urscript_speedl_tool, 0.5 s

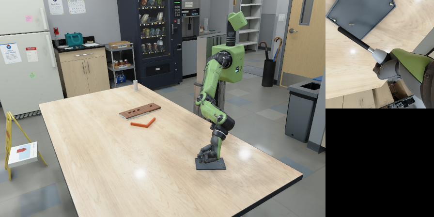R 130 667 944, -91 20 -36, 35 84 -42, 0, tips 35 64 102, 20 38 68, 5 37 67, -9 34 61. Base. Camera 778, -2 40 92, 100 4 0

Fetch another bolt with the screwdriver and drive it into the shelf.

speedl(in_tool([0.019, 0.036, 0.010, -0.04, 0.00, 0.00]), a=5)
rq_move(255)
set_thumb([0.000, 0.000, 0.000])
set_index([0.000, 0.000, 0.000])
set_middle([0.003, 0.000, 0.002])
set_ring([0.000, 0.000, 0.000])
set_base([0.000, 0.000, 0.000])
